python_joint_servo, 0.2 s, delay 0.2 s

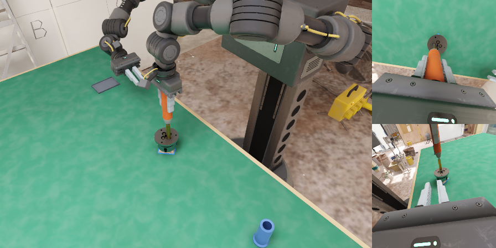R joints 83 66 -110 100 -13 50 -126, 477 -261 180, -2 96 -29, 100 2 1, 17. L joints 116 -7 -113 85 -66 27 3, 506 -32 225, 0 1 -100, 0 -100 -1, 33. Torso joints 697. Base. Camera 885 548 827, -44 -56 -71, -78 62 0
right.servo_j([1.445, 1.158, -1.912, 1.748, -0.223, 0.877, -2.193])
right.gripper.move(0.017)
left.servo_j([2.016, -0.129, -1.969, 1.482, -1.153, 0.478, 0.051])
left.gripper.move(0.033)
torso.move(0.697)
base.move(0.000, 0.000, 0.000)

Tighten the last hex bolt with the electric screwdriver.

right.servo_j([1.444, 1.157, -1.911, 1.747, -0.221, 0.879, -2.191])
left.servo_j([2.002, -0.130, -1.974, 1.479, -1.147, 0.471, 0.049])
left.gripper.move(0.000)
